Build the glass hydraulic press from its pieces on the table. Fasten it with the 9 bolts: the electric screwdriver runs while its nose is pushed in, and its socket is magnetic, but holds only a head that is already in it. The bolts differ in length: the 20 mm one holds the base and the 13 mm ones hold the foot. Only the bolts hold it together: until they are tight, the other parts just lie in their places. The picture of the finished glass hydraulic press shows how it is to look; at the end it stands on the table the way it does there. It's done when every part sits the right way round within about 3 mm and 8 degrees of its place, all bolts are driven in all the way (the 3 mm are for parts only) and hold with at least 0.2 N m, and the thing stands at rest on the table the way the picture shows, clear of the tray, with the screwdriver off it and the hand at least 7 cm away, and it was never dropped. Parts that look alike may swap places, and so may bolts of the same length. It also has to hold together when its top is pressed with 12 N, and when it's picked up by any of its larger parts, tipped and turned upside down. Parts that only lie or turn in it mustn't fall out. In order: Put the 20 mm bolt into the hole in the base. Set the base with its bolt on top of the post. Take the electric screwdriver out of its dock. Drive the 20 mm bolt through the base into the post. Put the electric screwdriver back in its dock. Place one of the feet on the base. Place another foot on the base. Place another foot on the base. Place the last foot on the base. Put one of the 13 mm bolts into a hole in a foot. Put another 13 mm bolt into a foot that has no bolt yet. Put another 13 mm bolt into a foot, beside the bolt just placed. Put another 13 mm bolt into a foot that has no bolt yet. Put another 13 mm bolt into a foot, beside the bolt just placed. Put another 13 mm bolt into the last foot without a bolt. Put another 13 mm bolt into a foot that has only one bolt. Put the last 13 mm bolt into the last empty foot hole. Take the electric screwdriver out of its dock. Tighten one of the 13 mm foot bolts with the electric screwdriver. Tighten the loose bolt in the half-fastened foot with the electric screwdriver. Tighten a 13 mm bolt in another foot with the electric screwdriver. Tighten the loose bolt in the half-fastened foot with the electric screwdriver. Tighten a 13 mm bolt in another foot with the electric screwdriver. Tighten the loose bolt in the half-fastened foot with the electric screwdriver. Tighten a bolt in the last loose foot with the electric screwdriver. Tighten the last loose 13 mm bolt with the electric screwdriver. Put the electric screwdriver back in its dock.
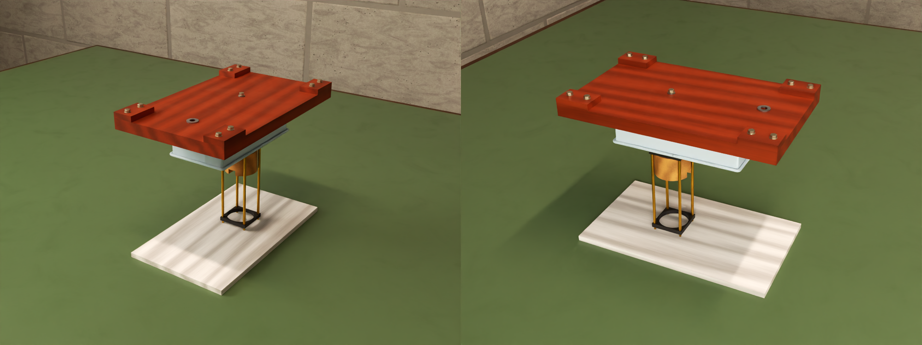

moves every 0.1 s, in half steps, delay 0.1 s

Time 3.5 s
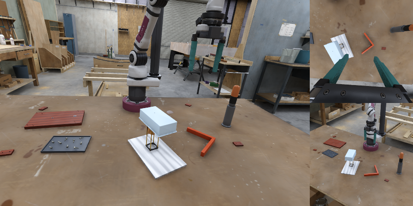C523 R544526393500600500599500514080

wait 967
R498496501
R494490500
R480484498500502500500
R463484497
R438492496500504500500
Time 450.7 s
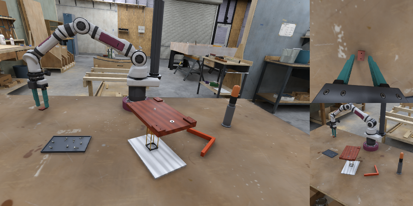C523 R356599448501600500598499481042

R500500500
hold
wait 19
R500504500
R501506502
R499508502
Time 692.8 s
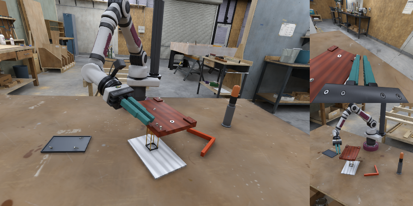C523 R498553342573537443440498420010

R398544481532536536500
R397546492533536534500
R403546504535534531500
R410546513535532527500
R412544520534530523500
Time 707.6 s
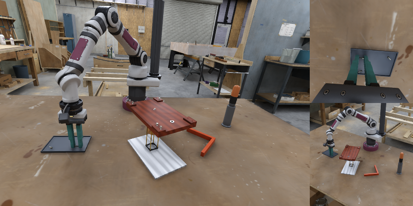C523 R433601373500600500400500491015

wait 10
R500500500500500500514
R500500500500500500506
hold
hold
hold
hold
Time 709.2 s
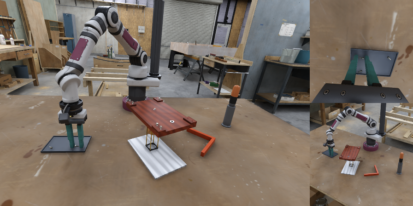C523 R433601373500600500400500491021

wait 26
R500496500
R500490500500496500500
R501484502500490500500
R499484502502480499500
R498488501502464499500
R499492498502452499500
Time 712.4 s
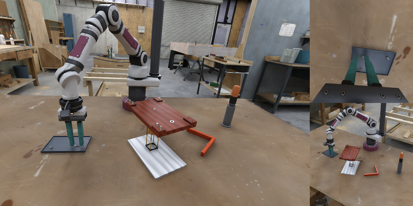C523 R433599373500600500401500484021

R499494498500446500500
R500498500500442500489
R498498501501440502500
R498498501502440501500
R498498501502440499500
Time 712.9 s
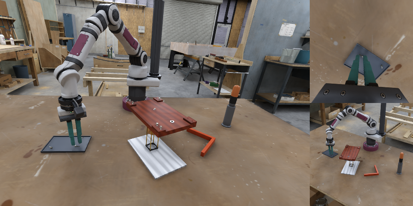C523 R433597373499600500421500439010

R498498501500440500500
R498498501501440502500
R498498501501440502500
R499500498500440500500
R499500498500440500500
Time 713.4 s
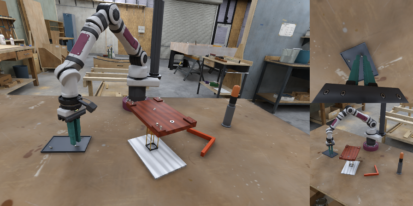C523 R433597373498600501464500407010

R498500499501440502500
R498498499501440502500
R498498501501440502500
R498500501500440500500
R498500501500440500500
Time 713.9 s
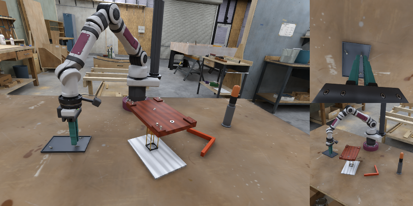C523 R432596373497600499519500402010

R499500498501442502500
R499498498499440502500
R499498498498440501500
R498498501500440500500
R498498501500440500500
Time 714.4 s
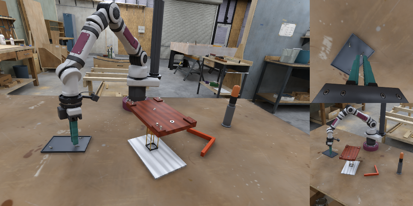C523 R432596373497600497567500426010

R499498498498440501500
R499500498499440502500
R500500500501440502500
R500498500500440500500
R500498500500440500500
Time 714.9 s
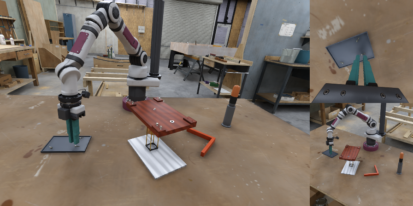C523 R431596373499600496596500472010

R498500501498440501500
R498500501498440501500
R500500500499440498500
R500498500500440500500
R500498500498440501500
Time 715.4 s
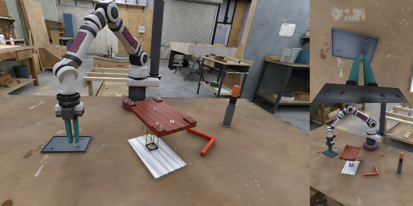C523 R431596373502600495597499526010

R500498500498440501500
R500500500499440498500
R498500501499440498500
R498500501500440500500
R498500501498440501500
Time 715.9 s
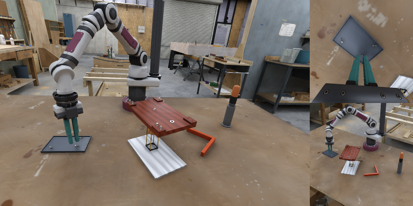C523 R431596373506600496569499572010

R500500500499440498500
R501500502499440498500
R500500500500440500500
R500502500500442500500
R500504500499450498500
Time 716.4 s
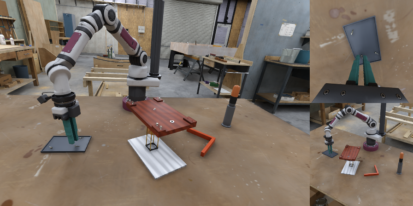C523 R431595373508600499521499598010

R498510501499462498500
R501514502500474500500
R500512500
R500508500500496500500
R500504500
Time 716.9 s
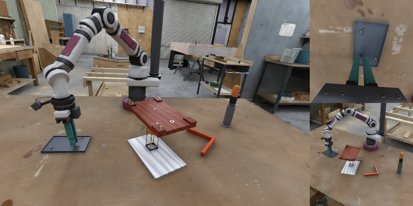C523 R431598373508600502490499600010

hold
hold
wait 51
R500504500
R500506500
R500508500
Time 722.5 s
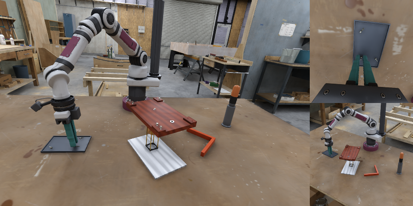C523 R431599373509600502490499600010

R499510498
R499510498
R500510500
R500508500
R500508500
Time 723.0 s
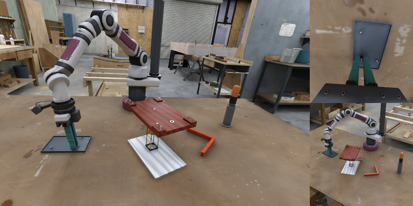C523 R431601373509600502490499600010

R500500500
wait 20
R500500500500500500490
hold
hold
hold
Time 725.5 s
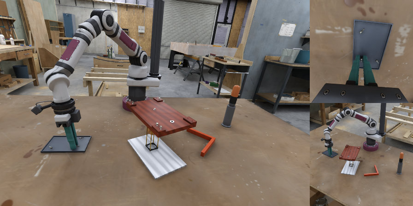C523 R431601373509600502490499600007

hold
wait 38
R500496500
R500488500499498502500
R506474498499494504500
R515458495499488509500
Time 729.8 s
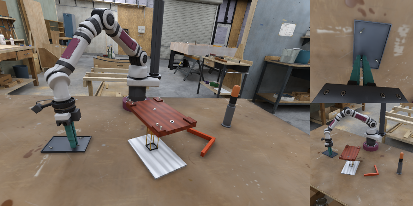C523 R431599373507600501489500599006

R533442490496480516500
R547430484494472523500
R561424481492468530500
R569426481490466535500
R573426480486470536500
